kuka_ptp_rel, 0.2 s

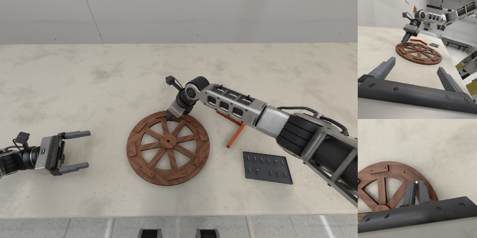R joints 52 11 -71 65 60 -53 -15, 534 38 31, 24 45 -86, 88 -47 -1, 11. L joints 13 63 -53 66 -9 76 -134, 355 309 65, 27 -96 -11, -96 -27 0, 109. Torso joints 441. Base. Head 0 53. Camera 114 0 546, 60 0 -80, 0 -100 0

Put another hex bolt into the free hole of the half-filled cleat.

R: PTP_REL {A1 0.06, A2 0.25, A3 0.05, A4 0.48, A5 -0.03, A6 -0.23, A7 0.21}
